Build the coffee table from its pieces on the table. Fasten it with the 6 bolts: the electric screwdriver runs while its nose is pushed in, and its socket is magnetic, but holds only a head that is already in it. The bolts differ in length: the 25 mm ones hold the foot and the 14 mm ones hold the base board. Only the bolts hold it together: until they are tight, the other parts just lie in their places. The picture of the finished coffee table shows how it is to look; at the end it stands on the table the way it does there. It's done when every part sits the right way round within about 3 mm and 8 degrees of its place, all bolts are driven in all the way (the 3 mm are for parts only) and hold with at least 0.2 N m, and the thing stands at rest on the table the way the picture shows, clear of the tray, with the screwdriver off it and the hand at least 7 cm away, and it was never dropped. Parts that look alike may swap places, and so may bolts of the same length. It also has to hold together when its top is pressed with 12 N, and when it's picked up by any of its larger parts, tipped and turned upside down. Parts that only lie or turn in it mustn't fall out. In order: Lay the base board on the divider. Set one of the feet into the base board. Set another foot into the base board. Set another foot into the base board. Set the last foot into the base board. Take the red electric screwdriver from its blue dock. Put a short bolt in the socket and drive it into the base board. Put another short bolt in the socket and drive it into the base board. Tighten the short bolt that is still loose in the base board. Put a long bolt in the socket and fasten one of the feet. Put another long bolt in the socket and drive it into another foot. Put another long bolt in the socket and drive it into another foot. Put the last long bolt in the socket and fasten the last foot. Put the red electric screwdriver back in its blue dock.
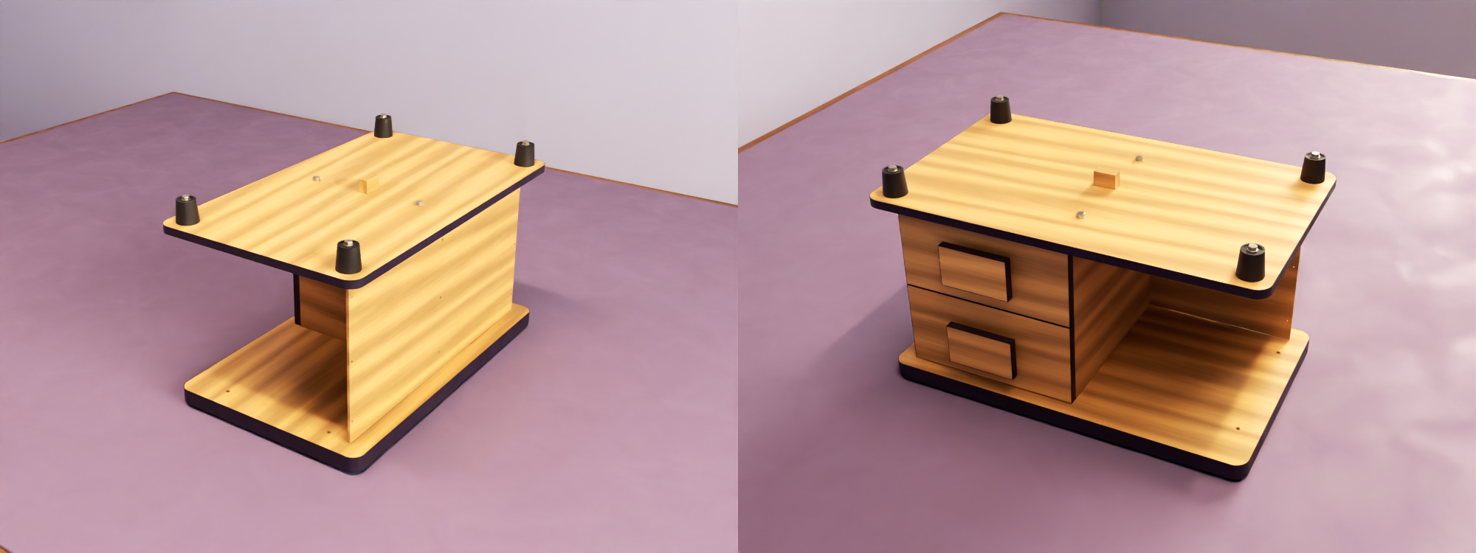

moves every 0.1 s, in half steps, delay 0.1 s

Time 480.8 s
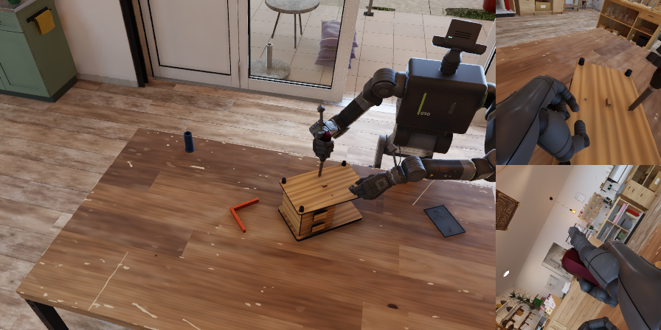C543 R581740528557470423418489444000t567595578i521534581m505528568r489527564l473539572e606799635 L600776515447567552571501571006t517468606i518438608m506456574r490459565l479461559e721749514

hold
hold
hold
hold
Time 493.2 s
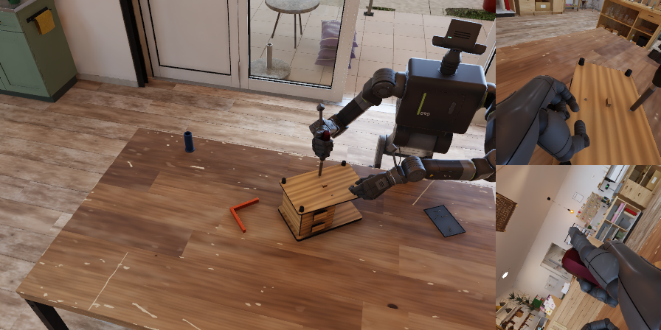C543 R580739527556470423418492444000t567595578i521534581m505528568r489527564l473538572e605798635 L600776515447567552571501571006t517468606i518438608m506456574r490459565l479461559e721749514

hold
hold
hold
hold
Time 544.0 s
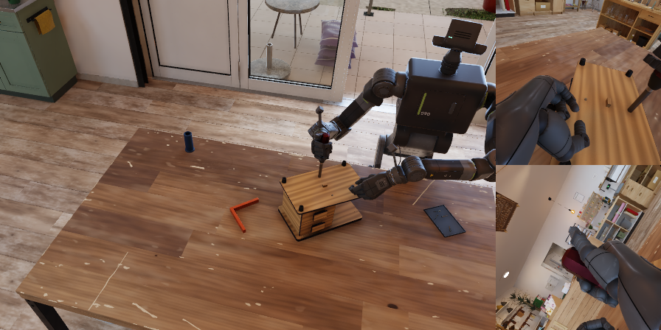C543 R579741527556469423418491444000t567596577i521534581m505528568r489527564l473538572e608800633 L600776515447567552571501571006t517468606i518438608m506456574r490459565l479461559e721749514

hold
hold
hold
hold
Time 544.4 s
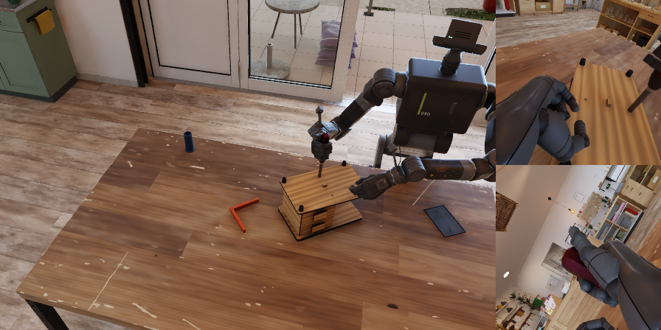C543 R579742527556469423418491444000t567596577i521534581m505528568r489527564l473538572e608800634 L600776515447567552571501571006t517468606i518438608m506456574r490459565l479461559e721749514

hold
hold
hold
hold
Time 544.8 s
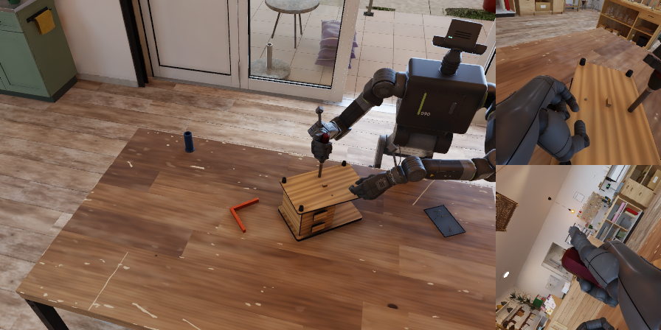C543 R579742527556469423418491444000t567596577i521534581m505528568r489527564l473538572e608800633 L600776515447567552571501571006t517468606i518438608m506456574r490459565l479461559e721749514

hold
hold
hold
hold
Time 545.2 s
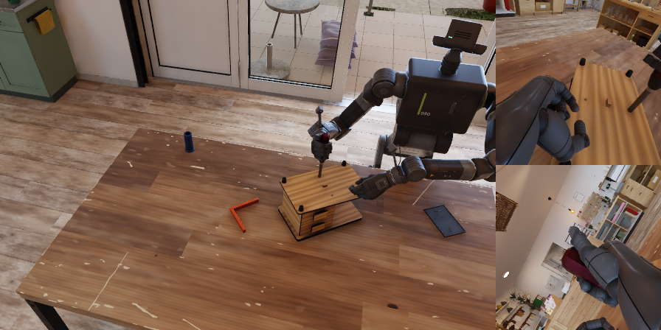C543 R579742527556469423418491444000t567596577i521534581m505528568r489527564l473538572e608800633 L600776515447567552571501571006t517468606i518438608m506456574r490459565l479461559e721749514

R498506502
hold
hold
hold
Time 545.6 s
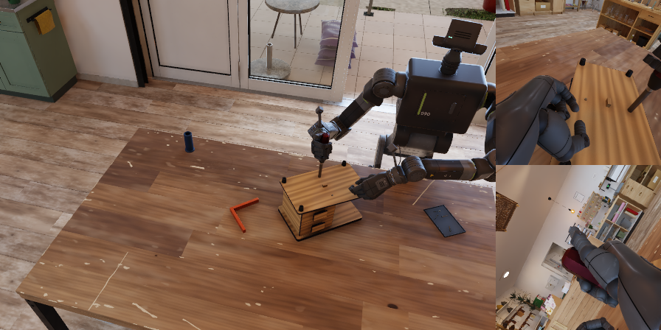C543 R579742527556469423418491444000t567596577i521534581m505528568r489527564l473538572e608800633 L600776515447567552571501571006t517468606i518438608m506456574r490459565l479461559e721749514

R498508502
hold
R498506502
hold
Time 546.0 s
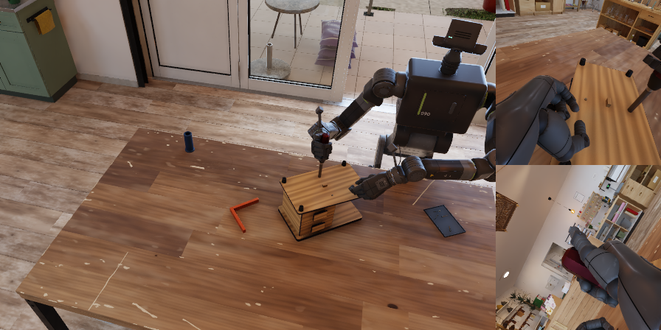C543 R579742527556469423418491444000t567596577i521534581m505528568r489527564l473538572e608800633 L600776515447567552571501571006t517468606i518438608m506456574r490459565l479461559e721749514

hold
hold
hold
hold
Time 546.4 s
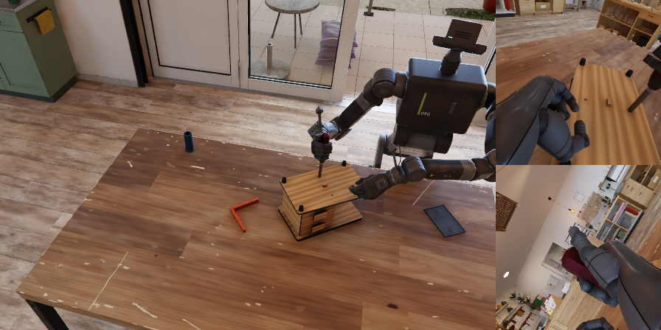C543 R579742527556469423418491444000t567596577i521534581m505528568r489527564l473538572e608800633 L600776515447567552571501571006t517468606i518438608m506456574r490459565l479461559e721749514

hold
hold
hold
hold
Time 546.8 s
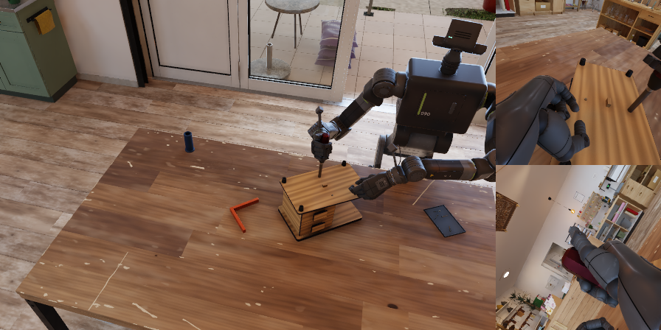C543 R579742527556469423418491444000t567596577i521534581m505528568r489527564l473538572e608800633 L600776515447567552571501571006t517468606i518438608m506456574r490459565l479461559e721749514

hold
hold
hold
hold
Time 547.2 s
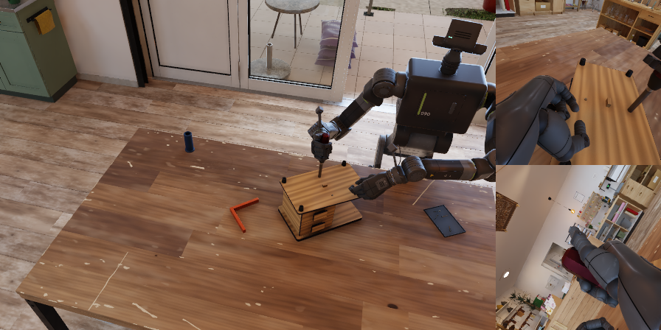C543 R579742527556469423418491444000t567596577i521534581m505528568r489527564l473538572e608800633 L600776515447567552571501571006t517468606i518438608m506456574r490459565l479461559e721749514

hold
hold
hold
hold
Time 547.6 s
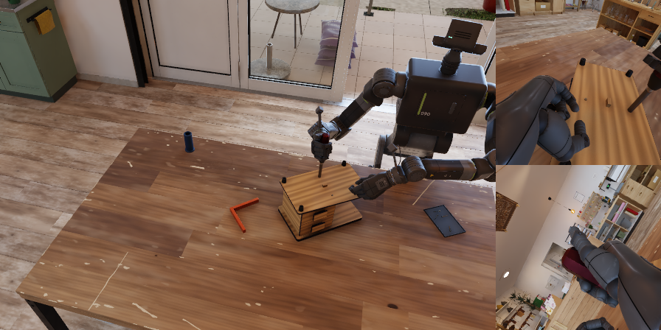C543 R579742527556469423418491444000t567596577i521534581m505528568r489527564l473538572e608800633 L600776515447567552571501571006t517468606i518438608m506456574r490459565l479461559e721749514

hold
hold
hold
hold
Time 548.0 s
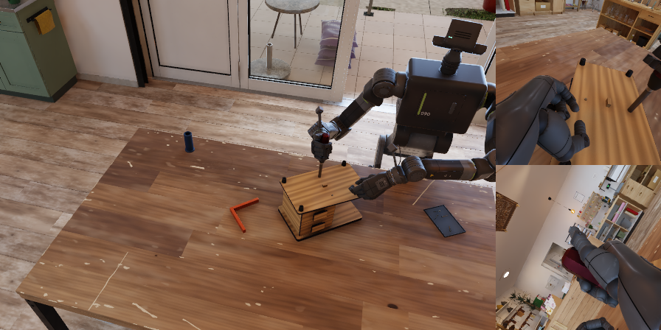C543 R579742527556469423418491444000t567596577i521534581m505528568r489527564l473538572e608800633 L600776515447567552571501571006t517468606i518438608m506456574r490459565l479461559e721749514

hold
hold
hold
hold
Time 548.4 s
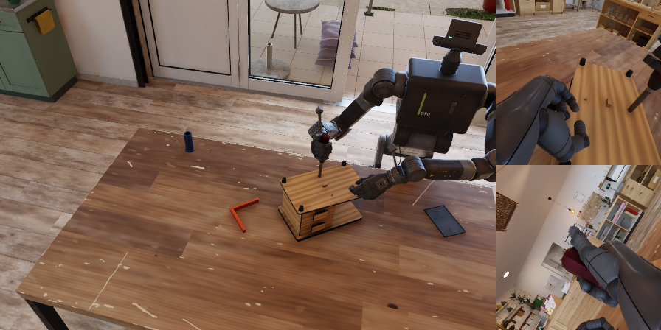C543 R579742527556469423418491444000t567596577i521534581m505528568r489527564l473538572e608800633 L600776515447567552571501571006t517468606i518438608m506456574r490459565l479461559e721749514

hold
hold
hold
hold
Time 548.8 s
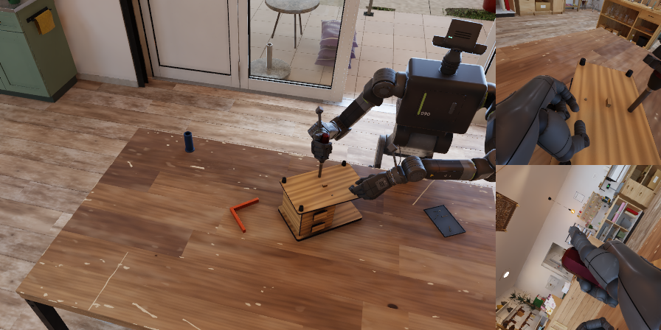C543 R579742527556469423418491444000t567596577i521534581m505528568r489527564l473538572e608800633 L600776515447567552571501571006t517468606i518438608m506456574r490459565l479461559e721749514

hold
hold
hold
hold
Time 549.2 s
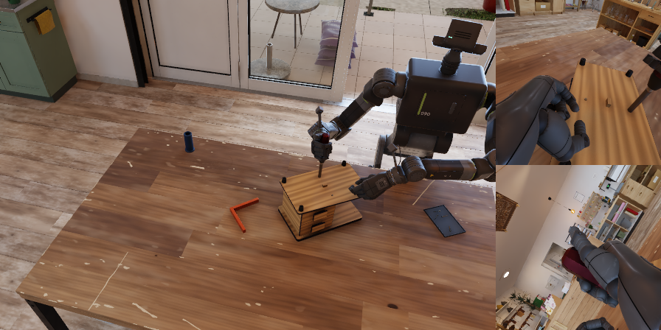C543 R579742527556469423418491444000t567596577i521534581m505528568r489527564l473538572e608800633 L600776515447567552571501571006t517468606i518438608m506456574r490459565l479461559e721749514

hold
hold
hold
hold
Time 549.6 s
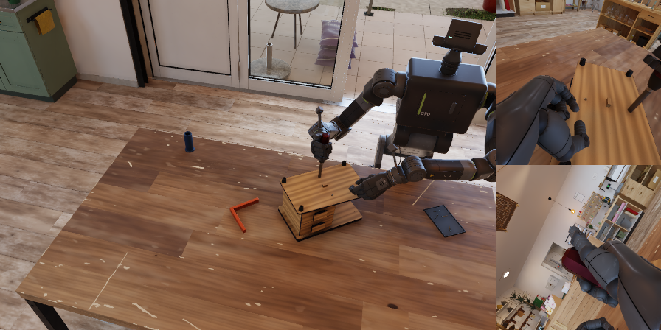C543 R579742527556469423418491444000t567596577i521534581m505528568r489527564l473538572e608800633 L600776515447567552571501571006t517468606i518438608m506456574r490459565l479461559e721749514

hold
hold
hold
hold
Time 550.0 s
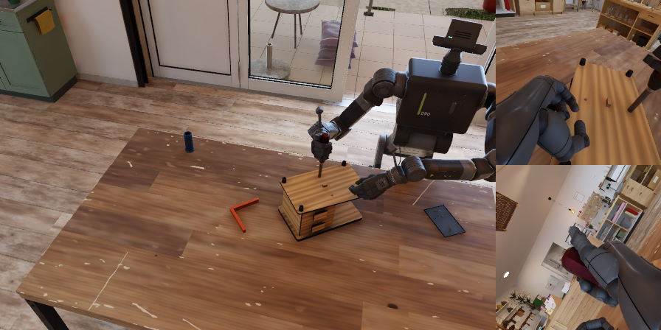C543 R579742527556469423418491444000t567596577i521534581m505528568r489527564l473538572e608800633 L600776515447567552571501571006t517468606i518438608m506456574r490459565l479461559e721749514

hold
hold
hold
hold
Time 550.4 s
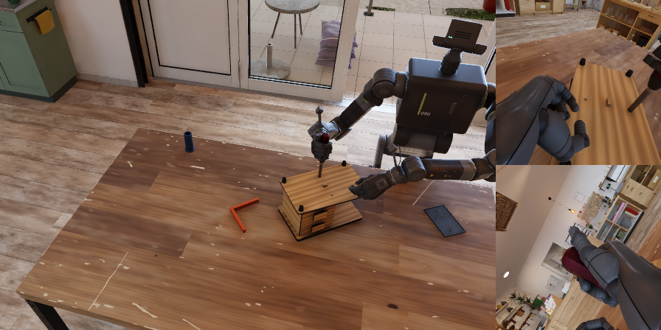C543 R579742527556469423418491444000t567596577i521534581m505528568r489527564l473538572e608800633 L600776515447567552571501571006t517468606i518438608m506456574r490459565l479461559e721749514

hold
hold
hold
hold
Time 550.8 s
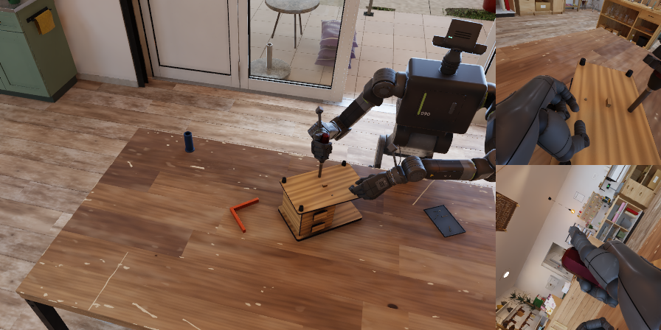C543 R579742527556469423418491444000t567596577i521534581m505528568r489527564l473538572e608800633 L600776515447567552571501571006t517468606i518438608m506456574r490459565l479461559e721749514

hold
hold
hold
hold
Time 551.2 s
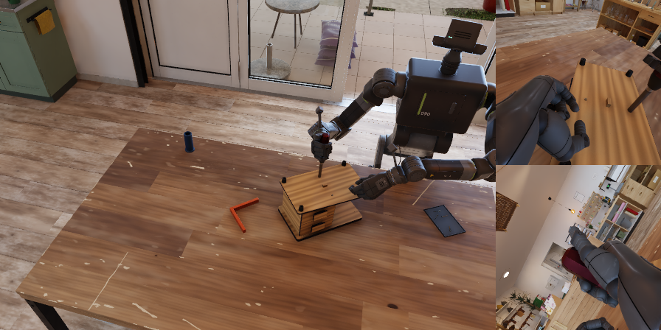C543 R579742527556469423418491444000t567596577i521534581m505528568r489527564l473538572e608800633 L600776515447567552571501571006t517468606i518438608m506456574r490459565l479461559e721749514

hold
hold
hold
hold
